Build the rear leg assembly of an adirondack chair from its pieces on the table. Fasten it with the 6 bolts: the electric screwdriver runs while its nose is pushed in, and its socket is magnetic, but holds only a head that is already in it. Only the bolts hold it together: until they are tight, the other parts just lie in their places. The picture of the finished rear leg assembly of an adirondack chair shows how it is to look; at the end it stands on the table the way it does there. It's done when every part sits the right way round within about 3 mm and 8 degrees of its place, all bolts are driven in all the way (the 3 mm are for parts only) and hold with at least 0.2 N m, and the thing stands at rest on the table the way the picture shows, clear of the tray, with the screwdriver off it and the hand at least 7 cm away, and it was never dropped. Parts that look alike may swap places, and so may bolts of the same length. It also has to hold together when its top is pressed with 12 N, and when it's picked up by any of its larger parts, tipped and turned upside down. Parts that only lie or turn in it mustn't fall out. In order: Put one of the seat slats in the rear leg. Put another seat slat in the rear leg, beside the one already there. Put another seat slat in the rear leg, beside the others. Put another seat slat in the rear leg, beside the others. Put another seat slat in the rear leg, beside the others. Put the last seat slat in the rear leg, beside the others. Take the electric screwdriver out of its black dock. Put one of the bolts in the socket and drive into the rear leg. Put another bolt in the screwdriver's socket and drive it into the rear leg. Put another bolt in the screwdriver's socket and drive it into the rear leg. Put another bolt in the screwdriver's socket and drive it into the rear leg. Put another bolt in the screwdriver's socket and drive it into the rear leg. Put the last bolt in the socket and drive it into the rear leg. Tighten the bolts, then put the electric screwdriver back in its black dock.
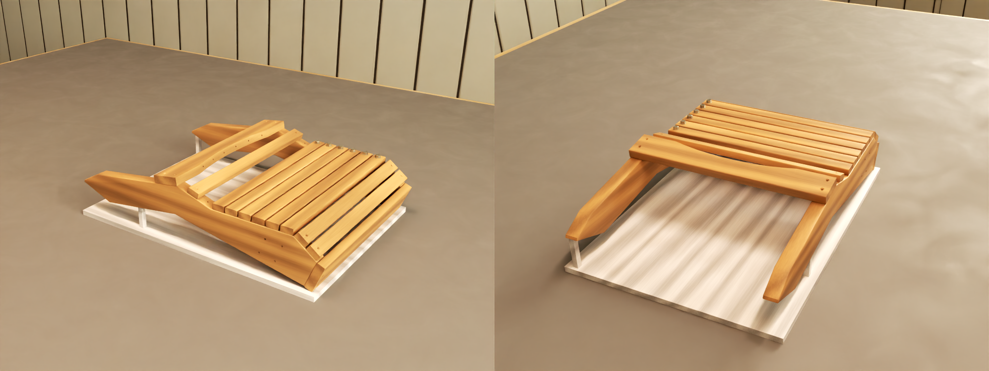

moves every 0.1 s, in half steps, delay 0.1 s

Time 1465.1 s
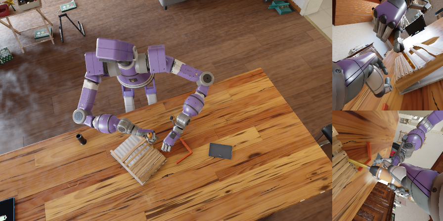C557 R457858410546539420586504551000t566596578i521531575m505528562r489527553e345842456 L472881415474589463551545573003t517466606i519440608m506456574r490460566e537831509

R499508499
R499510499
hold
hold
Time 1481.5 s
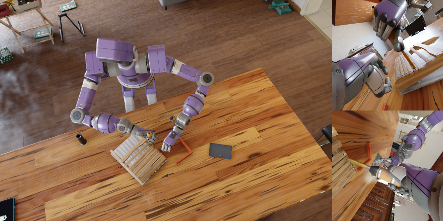C557 R457857410545538419586505551000t566596578i521532575m505528562r489527553e344837454 L472881415474589463551545573003t517466606i519440608m506456574r490460566e537831509

hold
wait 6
R499498501
R499490501
R500482500
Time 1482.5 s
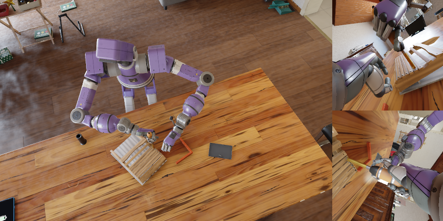C557 R457857410545538419586505551000t566596578i521532575m505528562r489527553e344837454 L472881415474589463551545573003t517466606i519440608m506456574r490460566e537831509

R500478500
R500480500
R500488500
R500494500
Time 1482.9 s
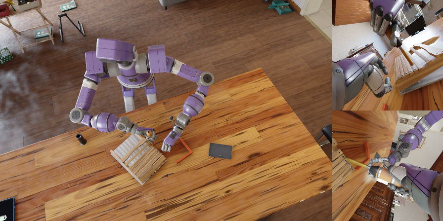C557 R457853410545538419586505551000t566596578i521532575m505528562r489527553e343835453 L472881415474589463551545573003t517466606i519440608m506456574r490460566e537831509

hold
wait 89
R499498501 L503500500
R492498500506506500500 L519504494501494499500t501498499i500502499m500500499
R483496499511514501500 L539510484504490496500t501495498i501505498m500500497r500500497
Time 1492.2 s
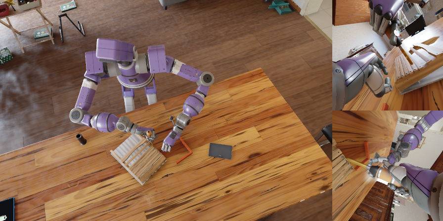C557 R456853410544539419587504550000t566596578i521532575m505528562r489527553e343835453 L473882414475589463551545574002t517466606i519440608m506456574r490460566e538831509

R475494499518520500500 L561516475509484495500t501492496i501508496
R468494497523526498500 L578516468510480494500i501506497m500500497r500500497
R463494498524528497500 L589520471512476492500t499503502i499497502m500500502r500500503
R463494498524530497500 L592522477513476494500t499505503r500500503
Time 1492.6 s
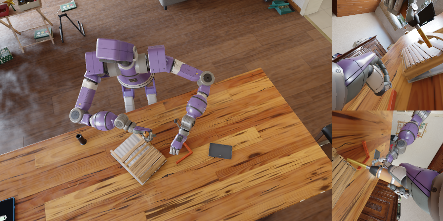C557 R451852409533549419593498537000t566596578i521532575m505528562r489527553e342838455 L486885409482592466544538581000t518459603i519447605m506456571r490460563e538830509

R462494496526530499500 L597522483514476495500m500500502e506482498
R462494496526530499500 L598522487516476497500t500502501m500500501
R461496495524530500500 L601524496517474498500
R463496495524528500500 L595526507517476501500
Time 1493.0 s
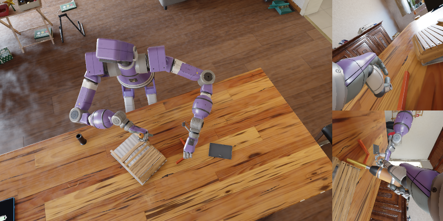C557 R442852409518562423598492516000t566596578i521532575m505528562r489527553e341840457 L506889406489596474530528591000t517464606i518442608m506456574r490460566e539827508

R463494495526530499500 L597526513518476502500
R463492495526530499500 L595528520518476505500
R463492495524528500500 L591528527518476508500
R463492495524528500500 L590530535519476510500
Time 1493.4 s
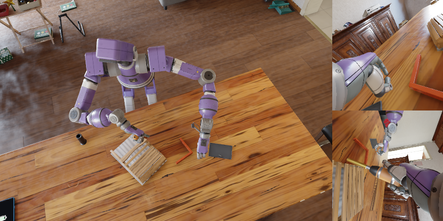C557 R434851408504574433599490494000t566596578i521532575m505528562r489527553e340840457 L526895410490598485512517598001t517465606i518442608m507456574r490460566e540825509

R463494495526530499500 L587532543519478512500
R463494495526530499500 L578530548518480514500
R462496494526530499500 L564524545515482511500
R462496494526528499500 L546518534511486509500
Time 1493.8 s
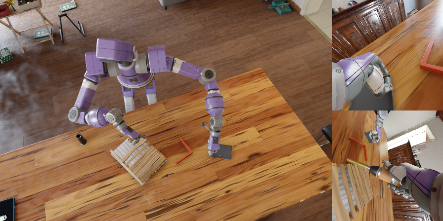C557 R425851407491586449595492470000t566596578i521532575m505528562r489527553e340838456 L543902420481598496495503600001t517465606i518442608m507456574r490460566e540825513

R461496492526530499500 L526510520
R461494492523530498500 L509504508
R461494492524530500500
R461494492526528499500
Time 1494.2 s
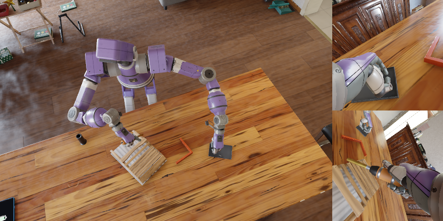C557 R417851406484592465588497452000t566596578i521532575m505528562r489527553e339836456 L547903423479598498492500600001t517465606i518442608m507456574r490460566e540826513

R462496494526528499500
R461496492524530497500
R461496492524530497500
R458494492526530499500
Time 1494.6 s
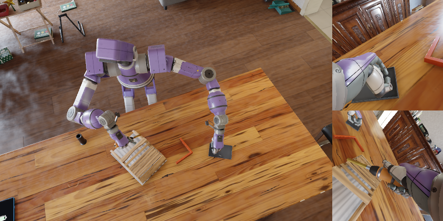C557 R408850405480597488574507433000t566596578i521532575m505528562r489527553e339834455 L547903423479598498492500600001t517465606i518442608m507456574r490460566e540826513

R459496493526528499500
R461498492523528498500
R461502492523528498500
R459506491524528500500
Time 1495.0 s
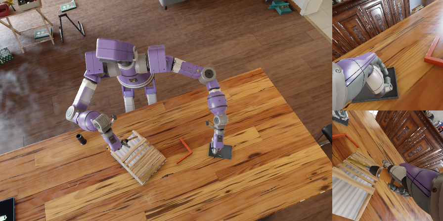C557 R400850405481598509560519422000t566596578i521532575m505528562r489527553e338832454 L547903423479598498492500600001t517465606i518442608m507456574r490460566e540826513

R459516491526528499500
R459528491526530499500
R459536493523530498500
R459536493523528498500
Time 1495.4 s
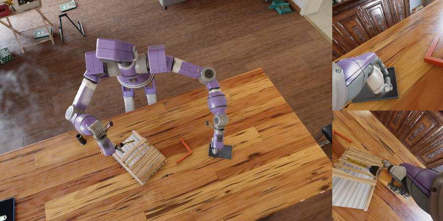C557 R393855404485595528545531417000t566596578i521532575m505528562r489527553e338832454 L547903423479598498492500600001t517465606i518442608m507456574r490460566e540826513

R458536492523528498500
R458536492523528498500
R456536493523530498500
R458534495521528497500
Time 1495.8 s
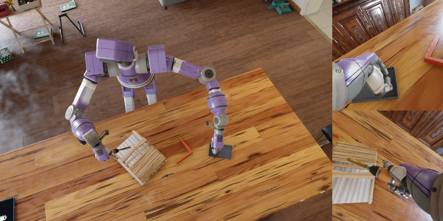C557 R384862403493589545528545415000t566596578i521532575m505528562r489527553e337834456 L547903423479598498492500600001t517465606i518442608m507456574r490460566e540826513

R466528495517524498500
R475522496513516499500
R487510498507508499500
hold
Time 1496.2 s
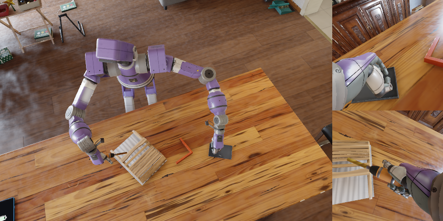C557 R378868402502582557516556418000t566596578i521532575m505528562r489527553e336835456 L547903423479598498492500600001t517465606i518442608m507456574r490460566e540826513

R500498500500500500500
hold
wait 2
B499502498
B497507495
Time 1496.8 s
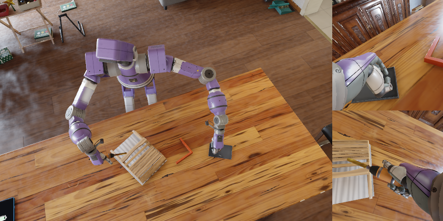C557 R378868402502582557516556419000t566596578i521532575m505528562r489527553e336835456 L547903423479598498492500600001t517465606i518442608m507456574r490460566e540826513

B495513491
R503498500497500500500 B493518487
R503498500 B491523483
B489528480
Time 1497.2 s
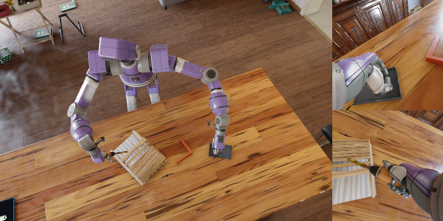C557 R379868407504583556513555418000t566596578i521532575m505528562r489527553e340835463 L549903422479598499495500600001t517465606i518442608m507456574r490460566e546826512

B487532477
B486535474
B486537473
R500498500 B486538472
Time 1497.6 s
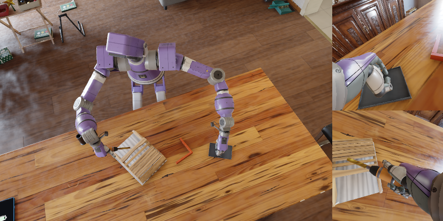C557 R383868415508583556508555417000t566596578i521532575m505528562r489527553e346835472 L553903420479598500502500600001t517465606i518442608m507456574r490460566e554826510

B485539472
B485538472
B486537473
B487534475
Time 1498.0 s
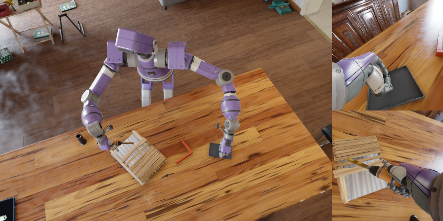C557 R389868427513583555500555417000t566596578i521532575m505528562r489527553e358835488 L559903416479598502511501599001t517465606i518442608m507456574r490460566e570826505

B488531478
B489527480
B491522484
B493517487
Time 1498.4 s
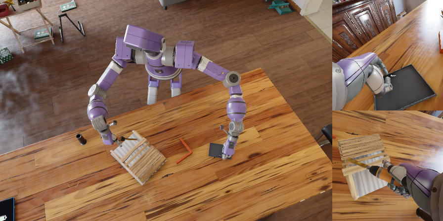C557 R394868433516583554496555417000t566596578i521532575m505528562r489527553e365835495 L563903413479598503516500599001t517465606i518442608m507456574r490460566e577826503

B496511491
B498506495
hold
hold
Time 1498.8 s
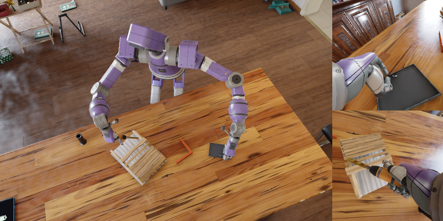C557 R395868436517583554494555417000t566596578i521532575m505528562r489527553e369835499 L564903412480598503518500598001t517465606i518442608m507456574r490460566e581826501

hold
hold
hold
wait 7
Le498516507
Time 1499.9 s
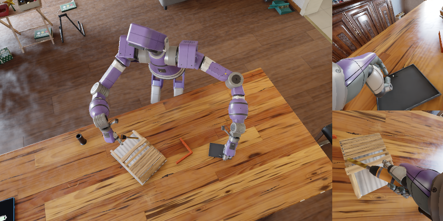C557 R395868436517583554494555417000t566596578i521532575m505528562r489527553e369835499 L564903412480598503518500598001t517465606i518442608m507456574r490460566e581826501

Le497526511
Le495528512
Le494526511
Le492528509
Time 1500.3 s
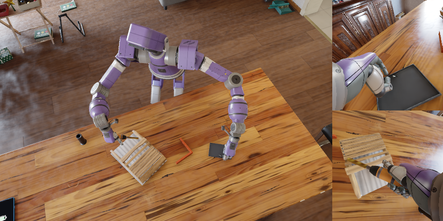C557 R395868436517583554494555417000t566596578i521532575m505528562r489527553e369835499 L564903412479598503518501598001t517465606i518442608m507456574r490460566e580831503

Le491530511
Le488534511
Le488530508
hold
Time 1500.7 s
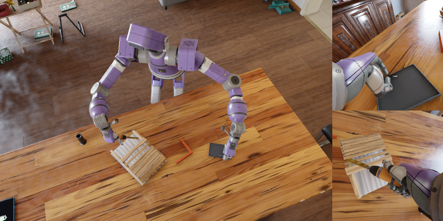C557 R395868436517583554494555417000t566596578i521532575m505528562r489527553e369835499 L564903412479598503518501598001t517465606i518442608m507456574r490460566e578837505

hold
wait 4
L499500501
L500500503
hold
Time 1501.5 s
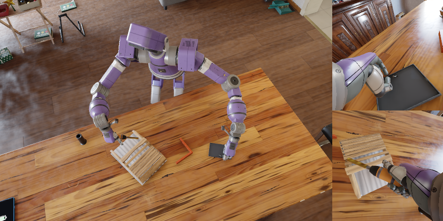C557 R395868436517583554494555417000t566596578i521532575m505528562r489527553e369835499 L563903412480598503518501598001t517465606i518442608m507456574r490460566e578837505

hold
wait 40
L499502501500502500500
L494502500500508500500
L490504498500518500500
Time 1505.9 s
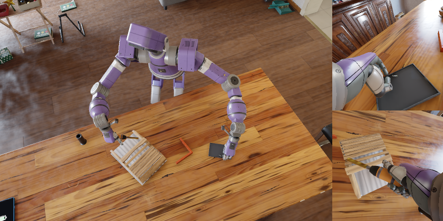C557 R395868436517583554494555417000t566596578i521532575m505528562r489527553e369835499 L563903413480598504519500598001t517465606i518442608m507456574r490460566e578837505

L486504496500528500500
L482504498500532500500
L480504499500534500500
L483508499501532499500
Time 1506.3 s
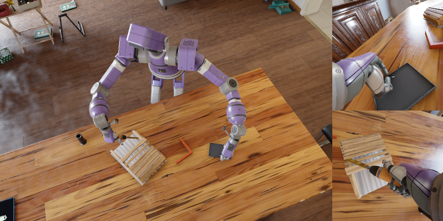C557 R395868436517583554494555417000t566596578i521532575m505528562r489527553e369835499 L560904412481598508540500592001t517465606i518442608m507456574r490460566e573841500

L487510498501526499500
L492512500500516500500
L497510500500508500500
L500508500
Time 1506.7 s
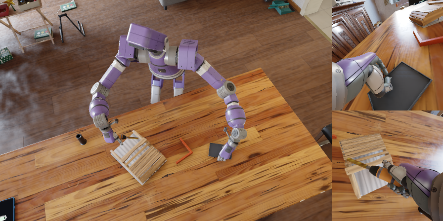C557 R395868436517583554494555417000t566596578i521532575m505528562r489527553e369835499 L558906412482598510552500586001t517465606i518442608m507456574r490460566e570842496

L500504500
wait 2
L500500500
hold
L500504500
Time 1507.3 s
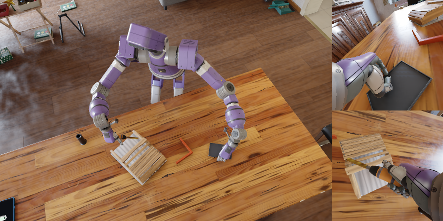C557 R395868436517583554494555417000t566596578i521532575m505528562r489527553e369835499 L558907412483598511552500585001t517465606i518442608m507456574r490460566e569842496

L501506499
L501506499
L500506500
hold
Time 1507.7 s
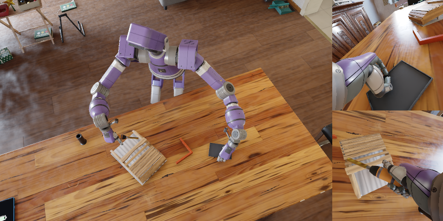C557 R395868436517583554494555417000t566596578i521532575m505528562r489527553e369835499 L558908412483598511552500585000t517465606i519442607m507456574r490460566e569843495

hold
Li499498502
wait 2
Lt500499500i500499502
Lt500495500i500503501
L500502500i500504501
Li500504501
L500504503t500497500i500504500
